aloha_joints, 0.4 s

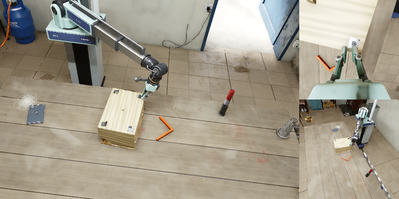R joints -55 87 175 175 -14 -100 134, 530 593 173, 7 -31 -95, -98 -18 -1, 15. Torso joints 695. Base. Camera 1567 638 1339, -66 -1 -75, -10 99 8
[-0.960, 1.525, 0.175, 0.175, -0.239, -1.743, 2.333, 0.16, 0.695, 0.000, 0.000, 0.000]

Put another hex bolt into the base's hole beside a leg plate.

[-0.958, 1.541, 0.173, 0.173, -0.239, -1.753, 2.328, 0.16, 0.695, 0.000, 0.000, 0.000]
